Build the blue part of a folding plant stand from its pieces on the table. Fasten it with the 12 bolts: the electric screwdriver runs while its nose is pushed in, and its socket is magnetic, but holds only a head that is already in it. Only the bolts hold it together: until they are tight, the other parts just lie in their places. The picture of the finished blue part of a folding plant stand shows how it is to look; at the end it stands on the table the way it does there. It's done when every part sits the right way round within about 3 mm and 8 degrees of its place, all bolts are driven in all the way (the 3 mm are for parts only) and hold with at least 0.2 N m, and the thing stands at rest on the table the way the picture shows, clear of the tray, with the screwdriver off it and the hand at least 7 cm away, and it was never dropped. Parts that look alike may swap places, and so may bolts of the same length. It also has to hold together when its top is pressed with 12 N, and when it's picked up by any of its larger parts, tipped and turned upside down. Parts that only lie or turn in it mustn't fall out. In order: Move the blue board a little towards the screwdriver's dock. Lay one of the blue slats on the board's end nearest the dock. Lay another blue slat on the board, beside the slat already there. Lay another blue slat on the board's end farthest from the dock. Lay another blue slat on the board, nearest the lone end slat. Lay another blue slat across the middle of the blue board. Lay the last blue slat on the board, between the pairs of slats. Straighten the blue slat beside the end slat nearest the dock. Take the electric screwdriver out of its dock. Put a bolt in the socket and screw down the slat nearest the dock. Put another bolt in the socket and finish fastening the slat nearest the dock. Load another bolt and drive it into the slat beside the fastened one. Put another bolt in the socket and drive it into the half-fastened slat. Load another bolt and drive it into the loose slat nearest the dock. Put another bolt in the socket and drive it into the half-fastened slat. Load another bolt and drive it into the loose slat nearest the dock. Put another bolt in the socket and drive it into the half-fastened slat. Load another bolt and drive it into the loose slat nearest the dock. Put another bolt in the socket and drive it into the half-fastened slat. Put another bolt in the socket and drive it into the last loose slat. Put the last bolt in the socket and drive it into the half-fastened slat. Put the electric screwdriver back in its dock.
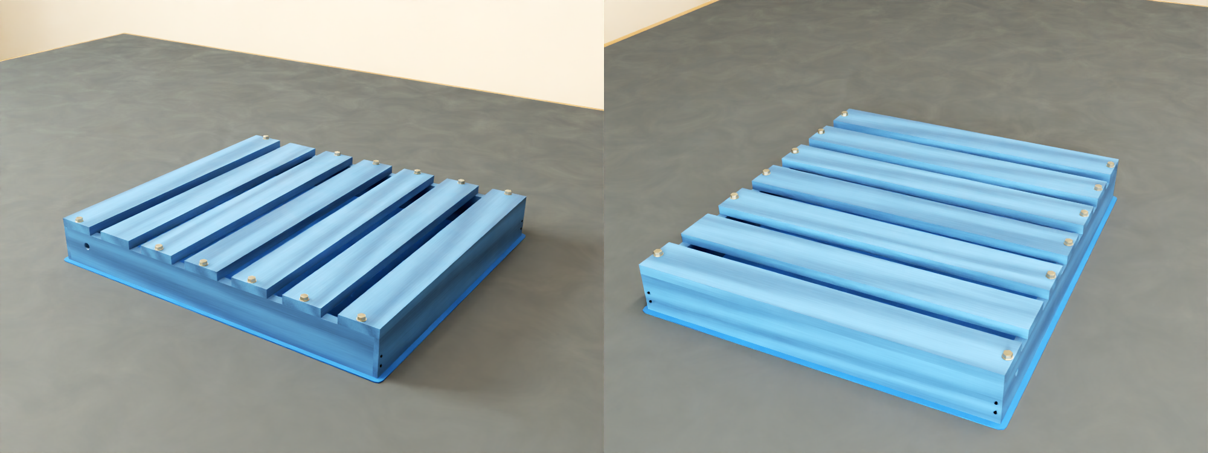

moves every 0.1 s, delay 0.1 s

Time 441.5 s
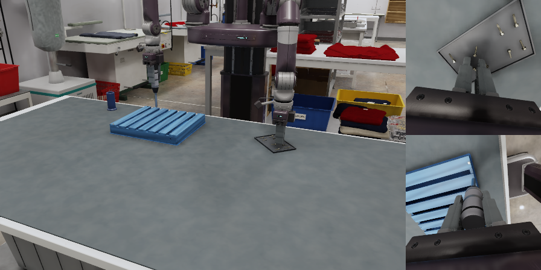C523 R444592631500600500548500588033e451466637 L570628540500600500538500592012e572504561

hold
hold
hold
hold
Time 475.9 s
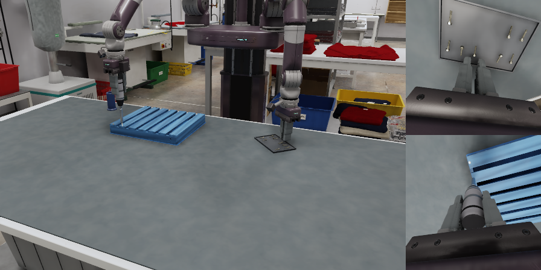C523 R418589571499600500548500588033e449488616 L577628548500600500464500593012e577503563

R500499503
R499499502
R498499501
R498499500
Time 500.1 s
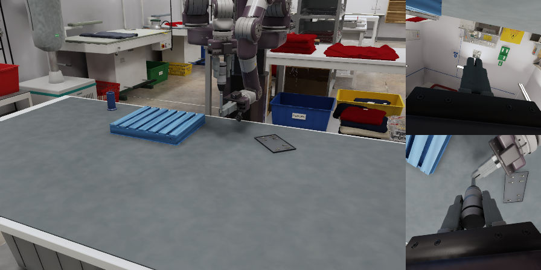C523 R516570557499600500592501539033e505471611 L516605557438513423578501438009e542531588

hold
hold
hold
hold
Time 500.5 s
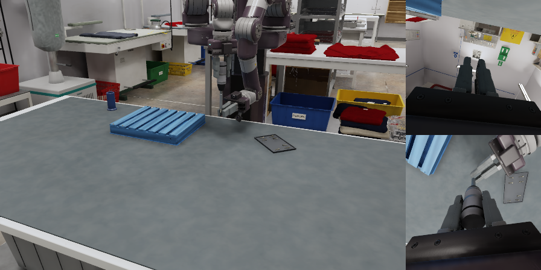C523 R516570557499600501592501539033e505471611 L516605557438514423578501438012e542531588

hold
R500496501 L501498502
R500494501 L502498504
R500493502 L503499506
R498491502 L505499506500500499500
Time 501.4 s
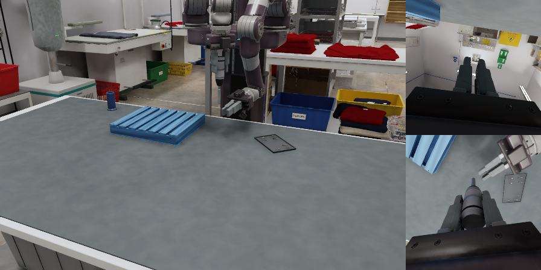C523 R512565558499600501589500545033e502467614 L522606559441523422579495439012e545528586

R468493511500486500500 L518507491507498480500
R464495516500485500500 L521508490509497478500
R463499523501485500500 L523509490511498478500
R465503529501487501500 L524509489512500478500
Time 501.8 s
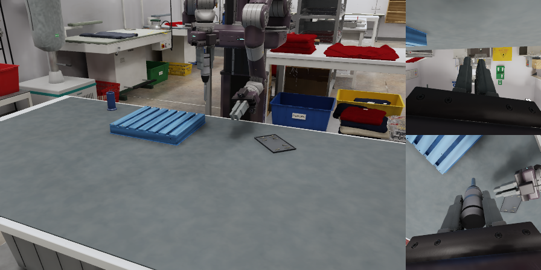C523 R497564565500600501577500564033e494461618 L531610554455550426576478439012e549516580

R468505533500490501500 L526509489514500477500
R472507537500492500500 L526509489516501478500
R474509540501493500500 L527509489518502479500
R475509542501494501500 L528509489519503481500
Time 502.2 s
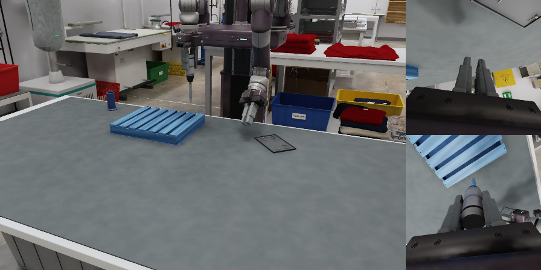C523 R484567580500600500567500574033e487456624 L542615549474577441565469431012e554502574

R475509542501494501500 L527508490521504483500
R475510541501494500500 L527507490522505484500
R474511540501494500500 L528507491523506486500
R478509535501495501500 L523505493520505490500
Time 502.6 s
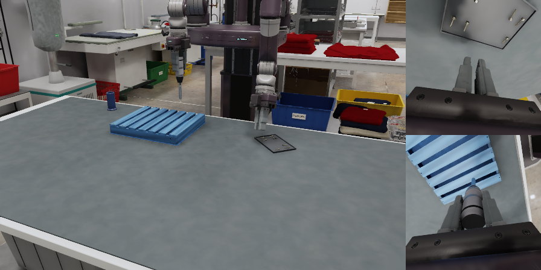C523 R472573598500600501560499580033e480454630 L555619544491595471552480417012e562495569

R486505524500497501500 L514502495513503494500
R491503517500498500500 L509501495509503497500e504501489
R492502515500498500500e494500504 L508501495507503498500e503501482
R492502514500498501500 L510502496506502497500
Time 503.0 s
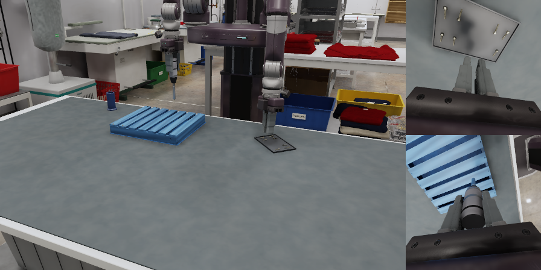C523 R467575607500600500556500583033e476453633 L560620542497599487546490412012e565495563

R492502515501498500500 L511502499507502497500
R490503519500498500500 L509501497508503496500
R485506525500497500500 L511503496510505492500
R482507528500496500500 L515504495509506487500
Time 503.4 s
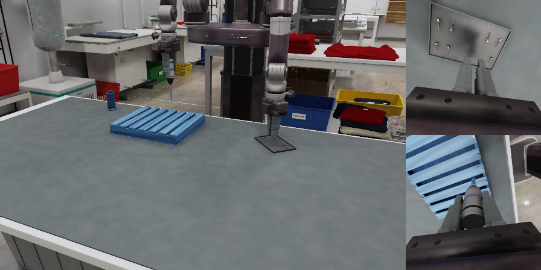C523 R462577615500600500553500585033e472454636 L565622541504600501541499409012e566498561

R483509527501496501500 L514506495507505487500
R486511524501496501500 L511507495505504490500
R490511518 L507508497502503493500
R494511512500499500500 L503509500
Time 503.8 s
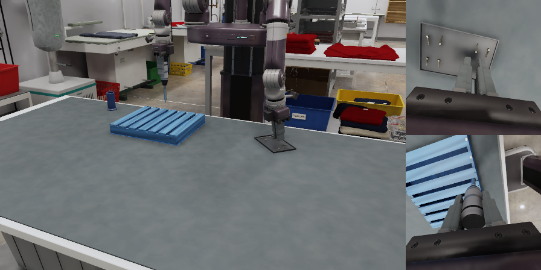C523 R455583625499600501548500588033e465457638 L570625539520598508535501406012e563505561

R497509506 L501507501500501499500
R500507502 L501504501
R501504501 L500501500
R500502501
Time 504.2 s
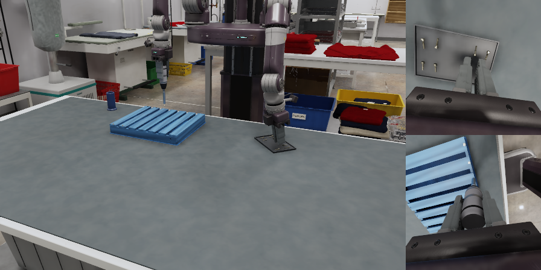C523 R455587626499600501548500588033e463461637 L570628539521597508534501406012e563508561

hold
hold
hold
hold
hold
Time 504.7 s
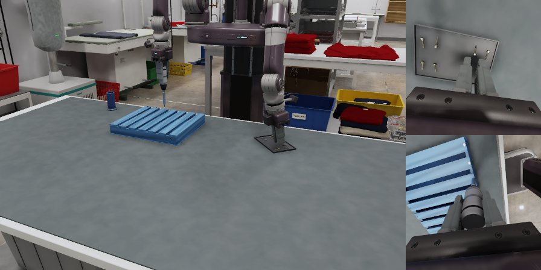C523 R455587626499600501548500588033e462461637 L570628538521597508534501406012e563508561

hold
hold
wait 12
R501499501
R503500501
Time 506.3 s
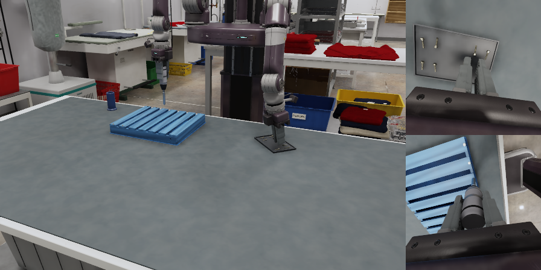C523 R455587626499600501548500588033e463461637 L570628538521597508534501406012e563508561

R502501501
R501501501
R501501501
hold
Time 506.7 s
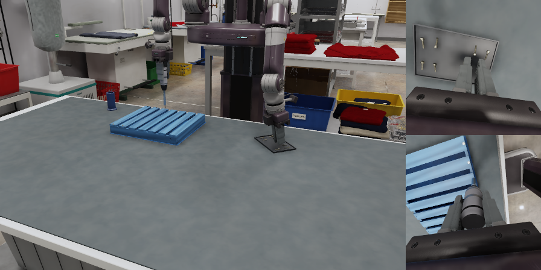C523 R455588626499600501548500588033e463462636 L570628538521597508534501406012e563508561

R500499500
R500499500
R500499500
R499499499
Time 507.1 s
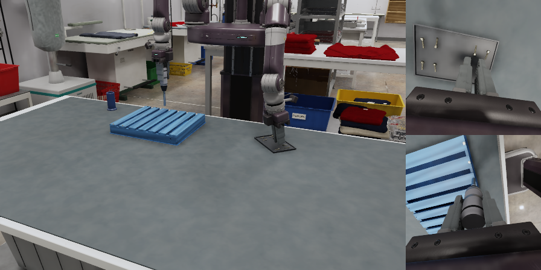C523 R455588626499600501548500588033e463463636 L570628538521597508534501406012e563508561

R500499499
R502499500
hold
R502499502
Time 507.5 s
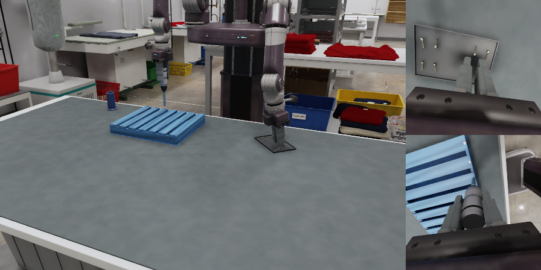C523 R455588625499600501548500588033e463463636 L570628538521597508534501406012e563508561

R501500503
R500499503
R499499502
R498499501
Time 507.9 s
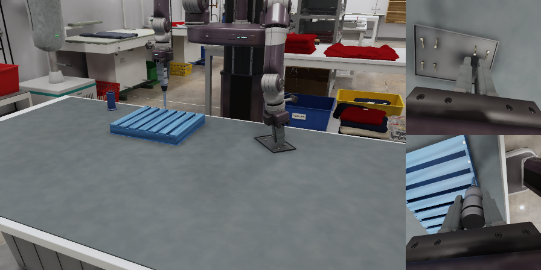C523 R455588626499600500548500588033e463463636 L570628538521597508534501406012e563508561

R498499502
R499499502
hold
R501500500
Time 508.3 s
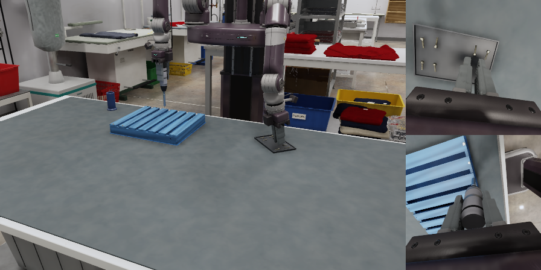C523 R455589626500600501548500588033e462463636 L570628538521597508534501406012e563508561

hold
hold
R501498501
hold
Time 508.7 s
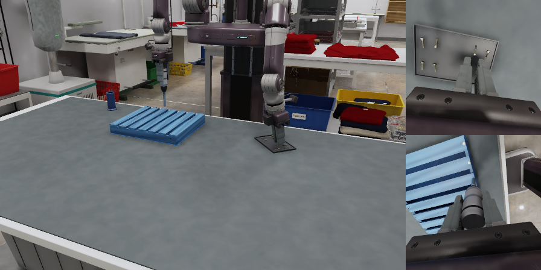C523 R455589626499600501548500588033e462463636 L570628538521597508534501406012e563508561

Re495499492
hold
hold
hold
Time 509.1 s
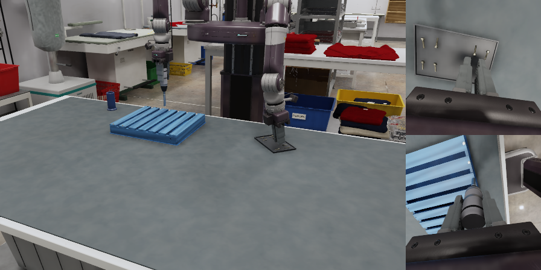C523 R455589626499600501548500588033e461463634 L570628538521597508535501406012e563508561

hold
hold
hold
hold
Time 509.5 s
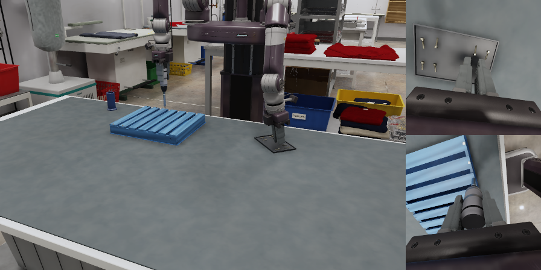C523 R455589626499600501548500588033e461463634 L570628538521597508534501406012e563508561

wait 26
L501499501
R500500501 L502499502
R500502501 L504500503
R500503501 L508501504
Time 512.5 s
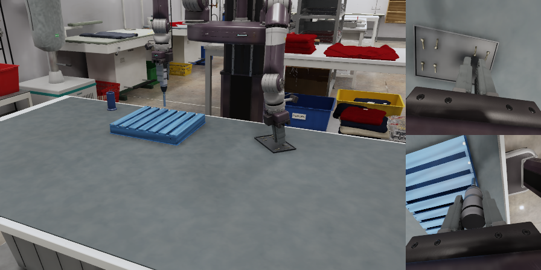C523 R455590626499600501548500588033e461464634 L571628539521597508535501406012e564507561

R500503501 L511501505
R500503501 L513502506
R500503501 L513503506
R500503501 L510503505
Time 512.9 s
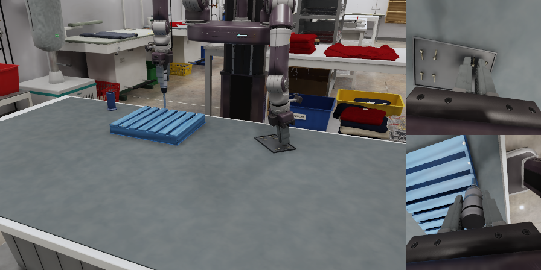C523 R455591626499600501548500588033e461465634 L576629541521598508535501406012e567508561

L506503503500500499496
L503503502
L501502501
L500501500
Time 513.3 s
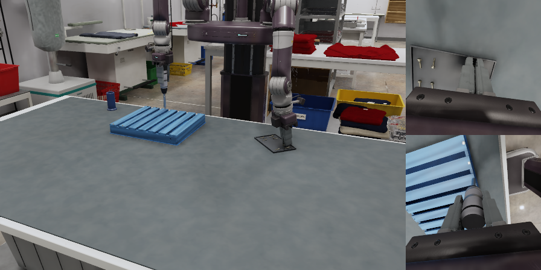C523 R455591626499600501548500588033e461465634 L578631542521597508535501406006e568509561

R499502501 L499500500
L498499500499500501500
L496499500
L496499500499500503500
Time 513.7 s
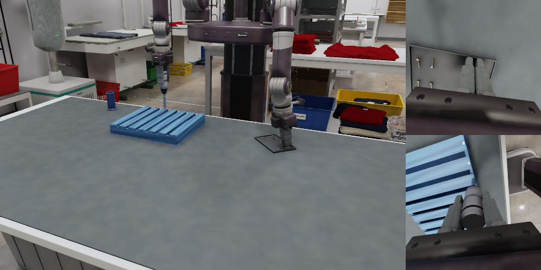C523 R455592626500600500548500588033e461465634 L577631541521598508535500406006e568510561

R500502501 L497499500498500506500
L499500501496500509500
L501500502496499512500
L501500502496500511500
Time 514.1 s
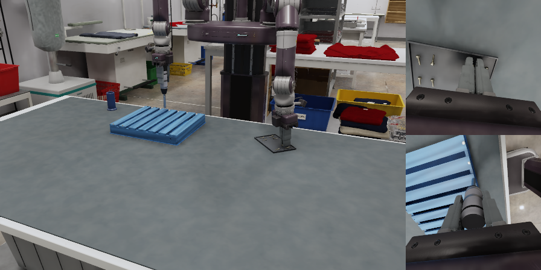C523 R455592626499600501548500588033e461466634 L576631541507600503535501406006e573507560

L501501500497500508500
L501500500498500504500
L500500501
R499502501
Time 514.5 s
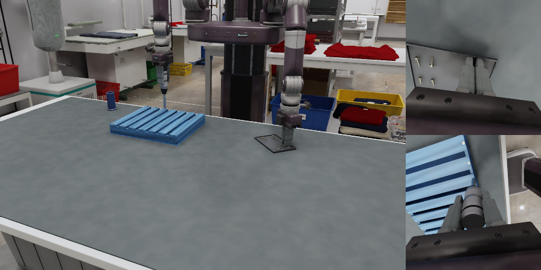C523 R455592626499600501548500588033e461466634 L577632541500600500535500406006e577507560

hold
hold
hold
hold
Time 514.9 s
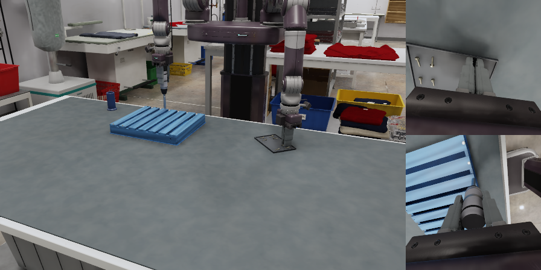C523 R455592626499600501548500588033e461466634 L577632541500600500535500406005e577507560

hold
R500502501
hold
hold
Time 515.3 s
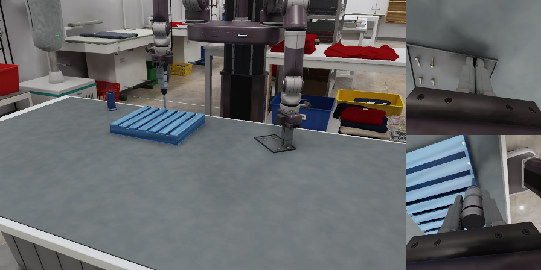C523 R455592626499600501548500588033e461466634 L577632541500600500535500406006e577507560

hold
hold
R500502501
hold
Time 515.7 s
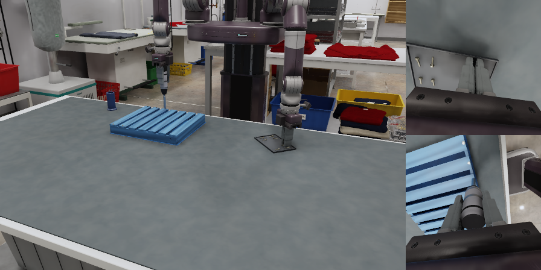C523 R455592626499600501548500588033e461466634 L577632541500600500535500406006e577507560

hold
hold
R499502501
hold
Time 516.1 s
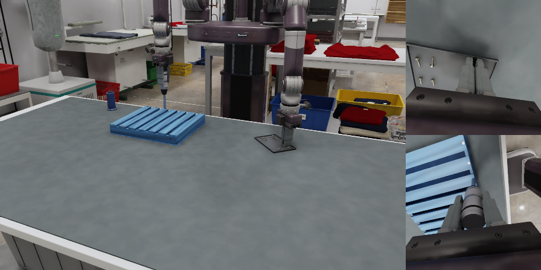C523 R455593626499600501548500588033e461466634 L577632541500600500535500406006e577507560

hold
hold
hold
hold
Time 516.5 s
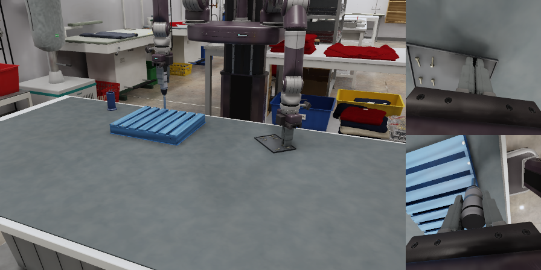C523 R455593626499600501548500588033e461466634 L577632541500600500535500406006e577507560

hold
R500501501
hold
hold
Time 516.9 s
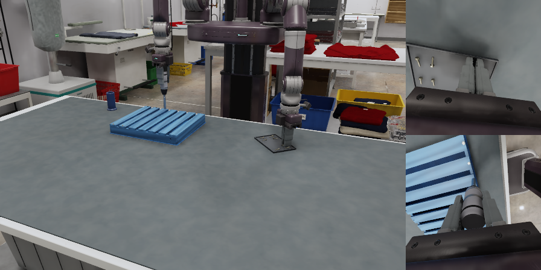C523 R455593626499600501548500588033e461466634 L577632541500600500535500406006e577507560

hold
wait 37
L500499500500500500494
hold
hold
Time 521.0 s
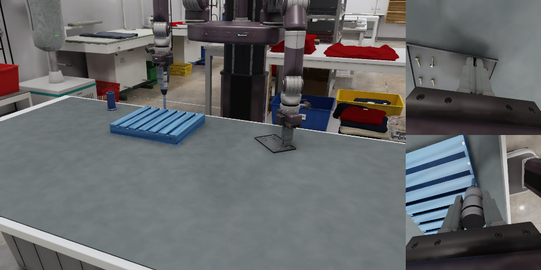C523 R455593626499600501548500588033e461466634 L577632541500600500535500406002e577507560

hold
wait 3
L500496501
L499492501
L499488501
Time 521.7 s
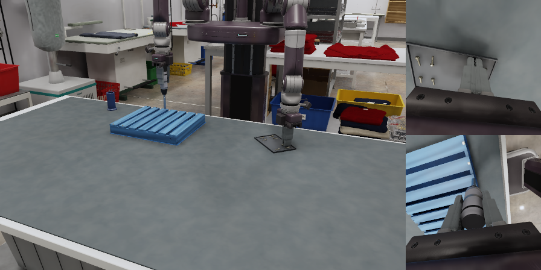C523 R455593626499600501548500588033e461466634 L577630541500600500535500406002e577506560

R500499501 L500486501
R500496501 L500488501
R500494501 L500492501
R500489501
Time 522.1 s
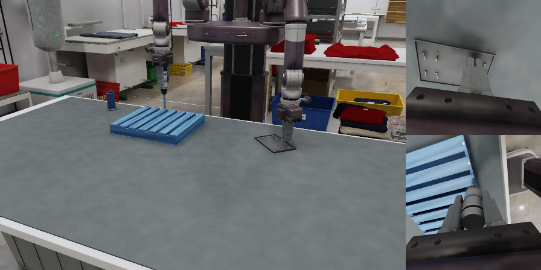C523 R455592626499600501548500588033e461466634 L577626541500600500535500406002e577502560

R500486501
R501487502
R501490502
R500492501
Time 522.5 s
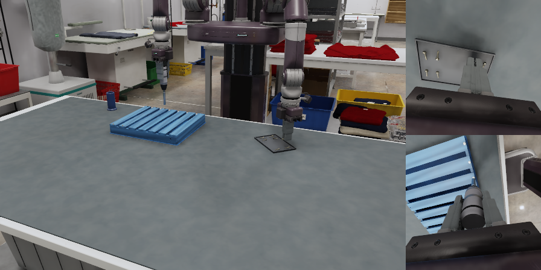C523 R455586626499600501548500588033e461460634 L577626541500600500535500406002e577501560

R500494501
hold
hold
hold
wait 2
